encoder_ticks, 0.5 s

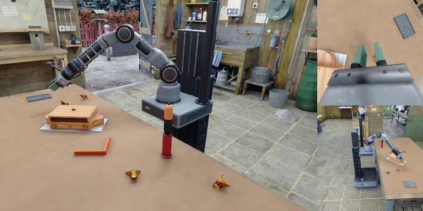R joints 43 43 86 97 0 -120, 554 -452 161, 58 -52 -63, -42 -85 31, 24. Torso joints 458. Base. Camera 922 816 549, -64 -66 -39, -73 69 3
2534,2542,3024,3147,2052,679,24,458,0,0,2048

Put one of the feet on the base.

2570,2618,3003,3327,1942,788,24,458,0,0,2048
